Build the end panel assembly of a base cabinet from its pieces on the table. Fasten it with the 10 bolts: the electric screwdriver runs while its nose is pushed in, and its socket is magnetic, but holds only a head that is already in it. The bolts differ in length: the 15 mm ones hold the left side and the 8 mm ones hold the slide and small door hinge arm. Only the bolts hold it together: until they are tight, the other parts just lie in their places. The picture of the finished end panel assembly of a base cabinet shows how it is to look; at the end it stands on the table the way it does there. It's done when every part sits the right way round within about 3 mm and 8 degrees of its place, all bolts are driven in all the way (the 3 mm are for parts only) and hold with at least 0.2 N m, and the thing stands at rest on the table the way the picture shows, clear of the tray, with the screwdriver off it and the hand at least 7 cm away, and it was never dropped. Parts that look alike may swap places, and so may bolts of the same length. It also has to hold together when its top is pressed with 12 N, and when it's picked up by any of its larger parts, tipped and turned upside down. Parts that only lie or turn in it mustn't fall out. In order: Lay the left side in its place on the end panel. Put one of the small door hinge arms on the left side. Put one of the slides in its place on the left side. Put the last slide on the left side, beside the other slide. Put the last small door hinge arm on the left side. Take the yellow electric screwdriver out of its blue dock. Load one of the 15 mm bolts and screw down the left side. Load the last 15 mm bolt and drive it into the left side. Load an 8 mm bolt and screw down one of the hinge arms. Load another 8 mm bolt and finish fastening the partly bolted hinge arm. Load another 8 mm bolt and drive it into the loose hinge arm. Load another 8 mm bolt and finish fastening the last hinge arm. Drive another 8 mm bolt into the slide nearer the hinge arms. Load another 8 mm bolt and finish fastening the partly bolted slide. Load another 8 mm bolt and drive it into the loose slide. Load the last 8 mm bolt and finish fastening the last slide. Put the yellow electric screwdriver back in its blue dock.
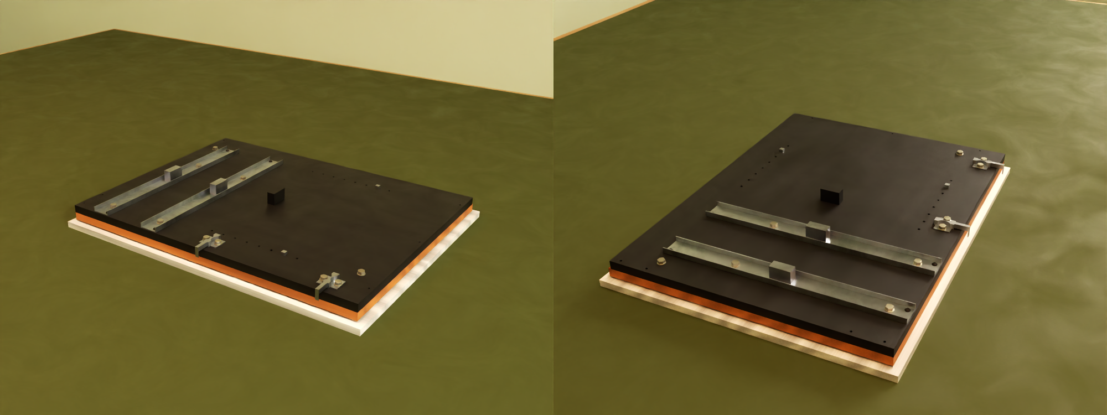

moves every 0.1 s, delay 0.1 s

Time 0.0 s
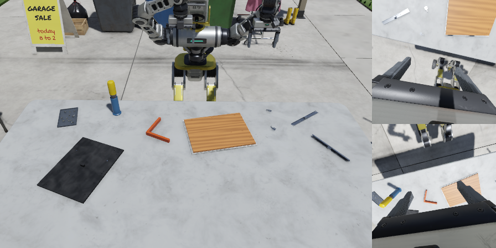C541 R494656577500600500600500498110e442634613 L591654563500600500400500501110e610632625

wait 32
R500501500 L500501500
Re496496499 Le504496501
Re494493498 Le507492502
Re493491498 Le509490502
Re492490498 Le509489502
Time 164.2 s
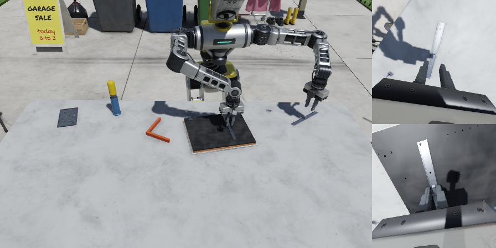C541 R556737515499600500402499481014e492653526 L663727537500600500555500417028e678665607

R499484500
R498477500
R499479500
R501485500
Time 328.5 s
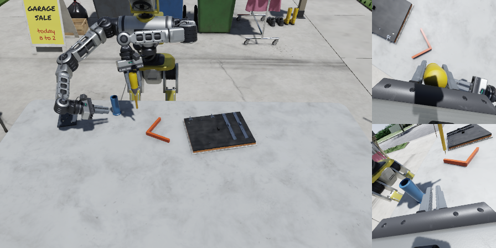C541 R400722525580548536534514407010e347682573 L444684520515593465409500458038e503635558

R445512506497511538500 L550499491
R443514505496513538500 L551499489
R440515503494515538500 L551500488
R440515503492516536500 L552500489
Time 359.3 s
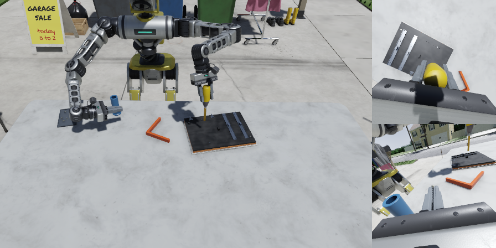C541 R421720528590516541541500409002e356690572 L522690505516593466410501457038e558646582

R502500500 L451491510e480489484
Re498497498 L450491510
L450491510500501500500
R500499500 L449492510
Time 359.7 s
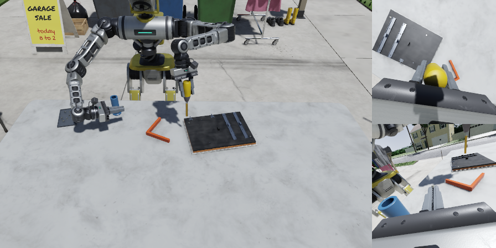C541 R422720528590515541542500409002e356691572 L500687509516593466409501458038e549641574

L450495510
L450495510
L450494510
L450494510
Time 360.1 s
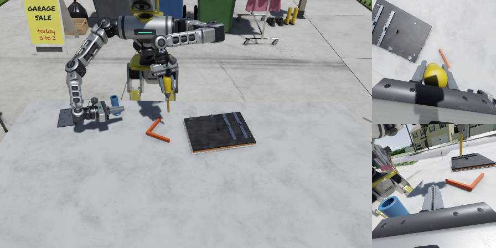C541 R422720528590515541542500409002e356690572 L478684514516593466409501458038e535638566

L451495511
L450496511
L447497511
L447498511
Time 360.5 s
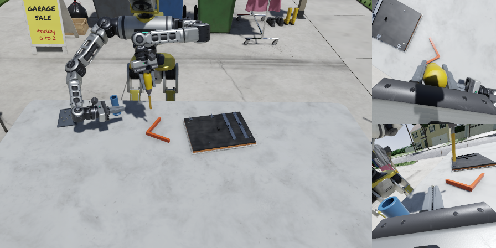C541 R423720528590515541542500409002e356690572 L455683518516593466409501458038e518635560

L450497511
L455497510
L462498508
L469500506
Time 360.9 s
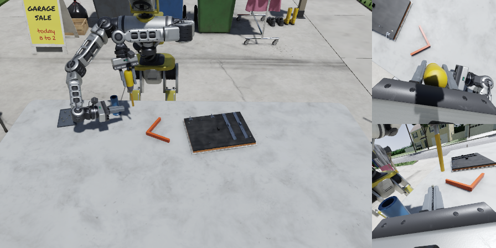C541 R422720528590515541542500409002e356690572 L432682523516593467409501458038e494634559

L474501505
L480501504
L488500503
L495499501
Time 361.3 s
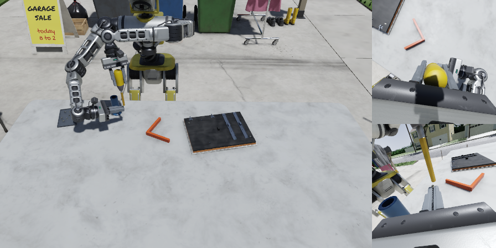C541 R422720528590515541542500409002e356690572 L424683524516593466409501458038e486635560

R500499500
hold
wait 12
L500499501
L499501501
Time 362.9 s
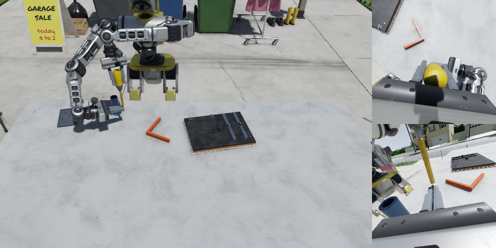C541 R422720528590515541542500409002e356690572 L423683524516593466409500458038e485635560

L499503501
L500504501
L500504501
L500504500
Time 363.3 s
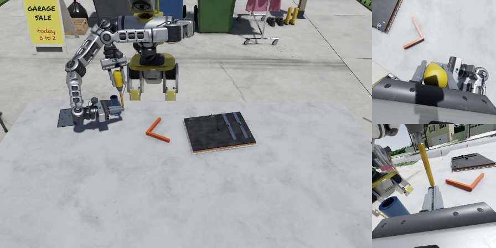C541 R422720528590515541542500409002e356690572 L423684524516593466409500458038e485636560

L499505501
L499506501
L500506501
L501505501
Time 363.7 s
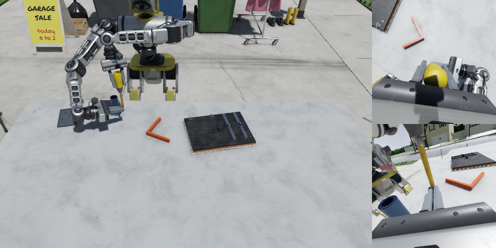C541 R422721528590516541541500409002e356690572 L423686525516593466409500458038e485636559

hold
L500504500
hold
hold
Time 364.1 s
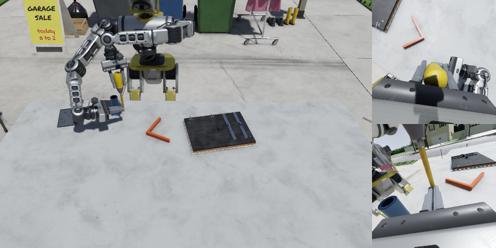C541 R422721528590516541541500409002e356690572 L423686525516593466409500458038e485637559

hold
hold
hold
hold
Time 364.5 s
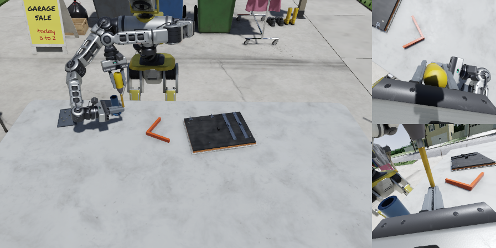C541 R422721528590516541541500409002e356690572 L423686525516593466409501458038e485637559

hold
hold
hold
hold
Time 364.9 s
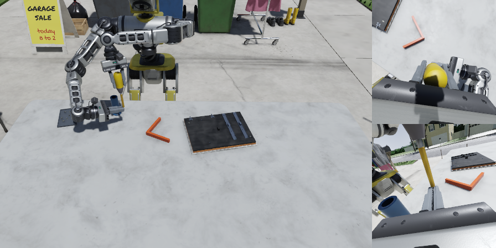C541 R422721528590516541541500409002e356690572 L423686525516593466409501458038e485637559

hold
hold
hold
R501499500500500499514
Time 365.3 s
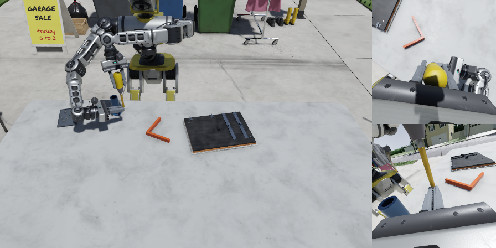C541 R422721528590516541541500409002e356690572 L423686525516593466409501458038e485637559

R501499500500500499512
hold
R499502501 L501499500
hold
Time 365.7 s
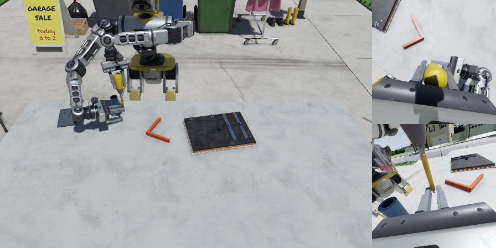C541 R423720528590515541541500409014e356690572 L423688525516593466409500458038e485637559

L500496500
L500495500
R499500500 L500494501
R497500498 L501493501
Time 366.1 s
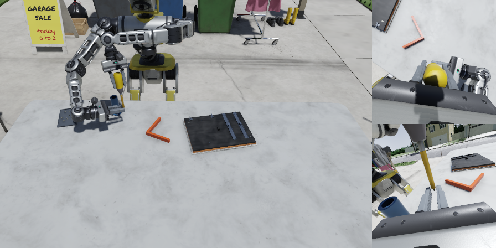C541 R422720528590515541541500409014e356690572 L423686525516593466409500458038e485637559

R489498495 L506490501
R480496492498499501496 L513487501500498500500
R472491496491498505500 L524484500500496500500
R466485502484497510500 L535483500500495500500
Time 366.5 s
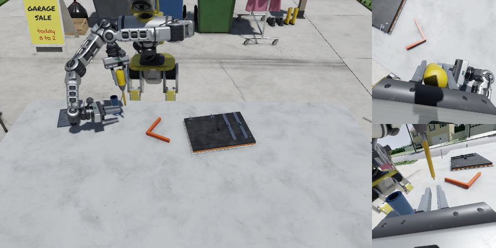C541 R414718525589520541543496410014e354687571 L429681525517593467410500456038e490634559

R461483508477495515506 L543483500500495500500
R458483513473492518500 L547484501500495500500
R454487514470489520500 L547489502500494500500
R451493513470486521500 L547493503500494500500e541490509
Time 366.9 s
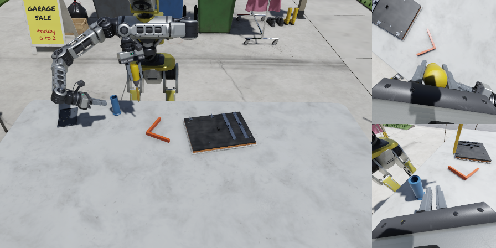C541 R399712529577552536553477419010e341678578 L446675525518593467414500450038e504631559

R451501512472484522500 L547498501500495499500e540487513
R453507511475483522500 L548500499500494499500
R453513511478482523500 L548505498501494500500
R453518513480481524500 L547511498501494500500
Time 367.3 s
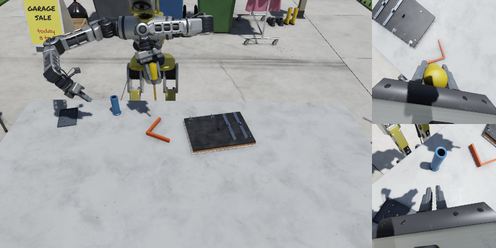C541 R377713534547586522579470447010e328668589 L467675526522593469418500442038e522628564

R453523513482480524500 L547516498500494500500
R452530511484480523500 L548519499500494500500e537511515
R455536512489484519500 L548523501500494500500
R461538513493489514500 L546527502500494499500
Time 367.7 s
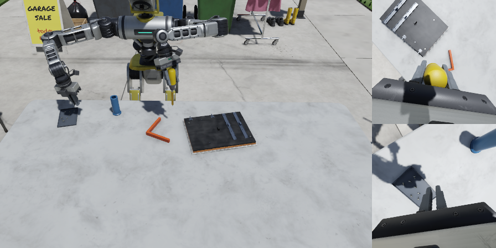C541 R356725540510599505598491480010e322665601 L489683525524593471424500435038e539633570

R474527509496494508500 L541529501500495499500
R487513505 L534528500500496500500
R495505502 L524524500
L512519500500499500500
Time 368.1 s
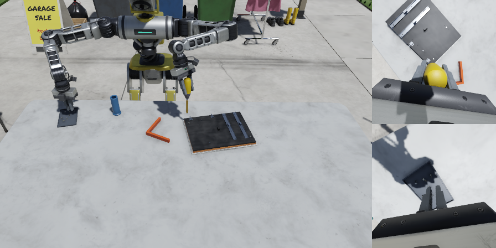C541 R346735543500600500599500488010e319666608 L506696525526593473429500430038e552641577

L503511500500499500500
L500504501
hold
hold
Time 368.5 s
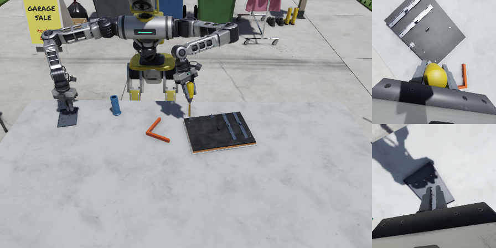C541 R346735543500600501599500487010e319666608 L508700526526593473429500429038e554644578

hold
L500499500
hold
hold
hold
hold
hold
hold
R500500500
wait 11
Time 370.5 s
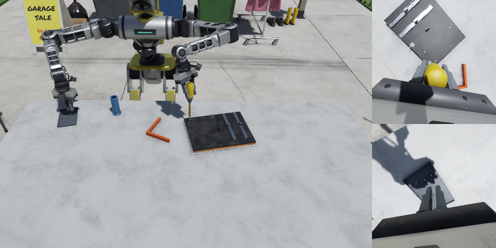C541 R346735543500600501599500487010e319666608 L508701526526593473429500429038e554644578

hold
hold
hold
hold
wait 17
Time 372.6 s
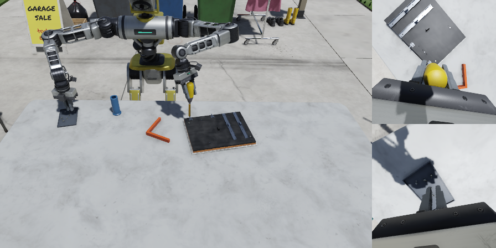C541 R346735543500600501599500487010e319666608 L508701526526593473429500429038e554644578

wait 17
L500501500
L500503501
L500506501
L500507501
L499506501
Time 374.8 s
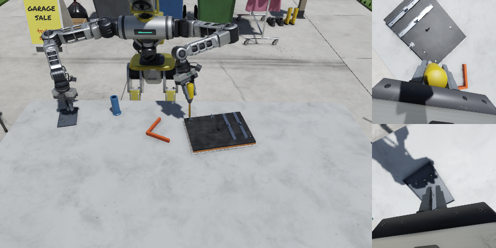C541 R346735543500600501599500487010e319666608 L508702526526593473429500429038e554644578

L499505501
L499503501
L500501500
L500502500
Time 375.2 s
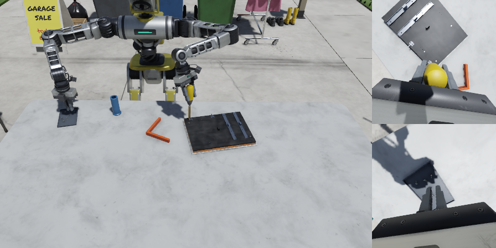C541 R346735543500600501599500487010e319666608 L507704526527593473429500429038e554645578

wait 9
L500500500
L501499500
L501498500
L500495500
L500495499
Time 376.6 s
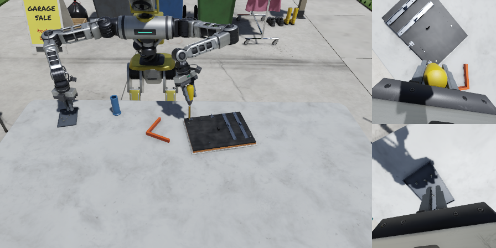C541 R346735543500600501599500487010e319666608 L508704526526593473429500429038e555645578

hold
L500500500
L500502500
L500503500
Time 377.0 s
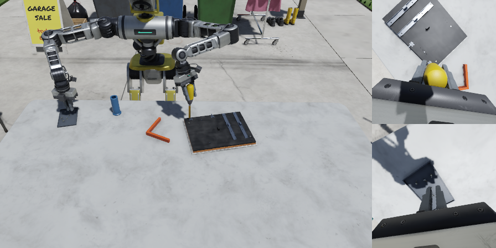C541 R346735543500600501599500487010e319666608 L508704526526593473429500429038e555645578

L500502500
L500501500
hold
hold
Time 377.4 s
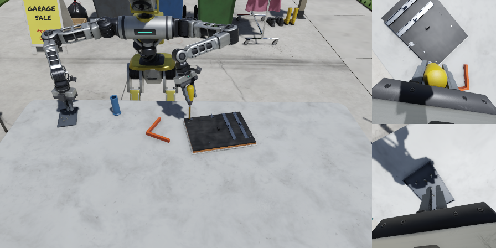C541 R346735543500600501599500487010e319666608 L508705526526593473429500429038e555646578

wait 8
L500500501e499497500
L500502501
L501501499
L502500498
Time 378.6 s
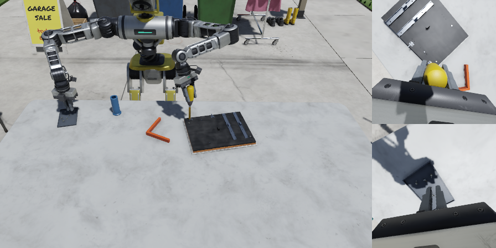C541 R346735543500600501599500487010e319666608 L508705526526593473429500429038e554645578

L501501500
L498501502
L497501504
L497501503
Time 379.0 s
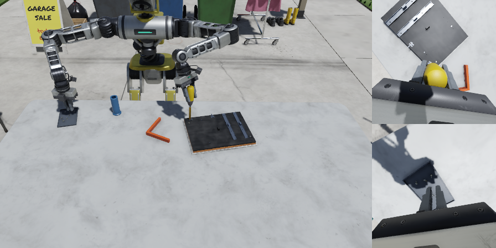C541 R346735543500600501599500487010e319666608 L508705526527593473429500429038e554645578

L499501500
L500501498
L500501496
L500502496
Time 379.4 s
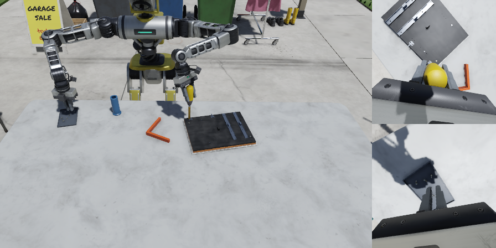C541 R346735543500600501599500487010e319666608 L507705526526593474429500429038e554645578

L501501499
L502500502
L503501504
L503501504
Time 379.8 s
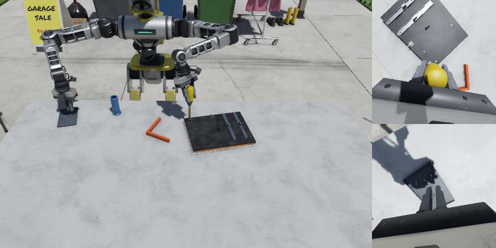C541 R346735543500600501599500487010e319666608 L508706526526593473429499430037e555645579

L501501502
L499501500
hold
hold
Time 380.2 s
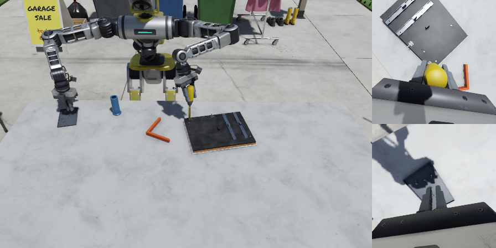C541 R346735543500600501599500487010e319666608 L508706526526593472429499429037e555645578

hold
hold
hold
hold
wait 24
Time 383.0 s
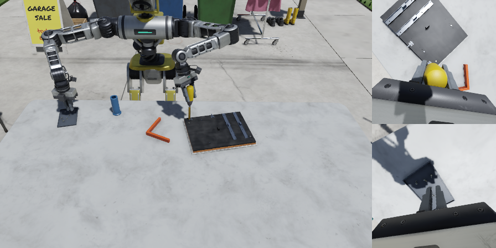C541 R346735543500600501599500487010e319666608 L508706526526592472429499429037e555645578

hold
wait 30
R500501501500500500503
R500505504500502500500
R500509507500505500496
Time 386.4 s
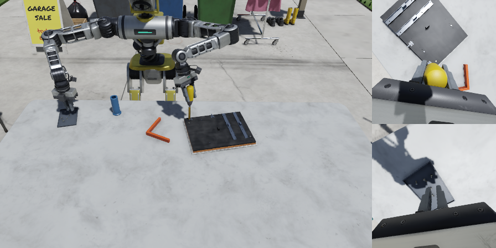C541 R346736543500600501599500487013e319666608 L508706526526592472429499429037e555645578

R500512508500507500500 L500501501
R501513508500507500500 L499502501
R501512505500504500500 L499503501
R500509501500502500500 L500504501
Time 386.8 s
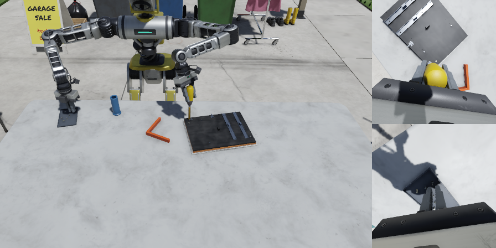C541 R346741547500600501597500478009e319666610 L507706526527592472429499429037e555645578

R499507500 L500504501
R500504500 L500504501
L500504501
R500500500
